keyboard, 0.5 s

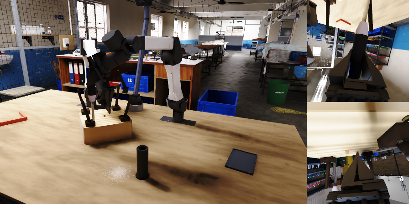R -210 361 975, 46 68 -57, 78 0 63, 0. L -252 194 851, -89 45 10, -12 -1 -99, 33. Camera 1220, 0 30 95, 100 -2 0

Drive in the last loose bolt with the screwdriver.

L> f1 x10
